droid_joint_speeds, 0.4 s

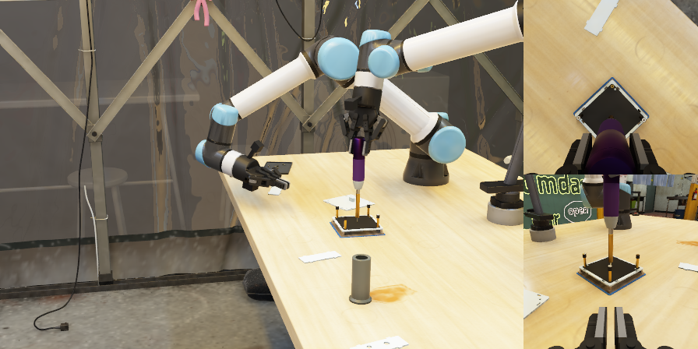R joints -6 52 68 44 51 9, 599 -187 88, -69 69 -19, 71 71 0, 6. L joints 43 11 96 108 106 88, 425 -12 231, 19 19 -96, 71 -71 0, 32. Camera 979 1712 656, -16 -95 -27, -99 17 -1

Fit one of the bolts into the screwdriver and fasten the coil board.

[0.00, 0.00, 0.00, 0.00, 0.00, 0.00, 0.91, -0.01, 0.00, 0.01, 0.02, 0.00, -0.01, 1.00]
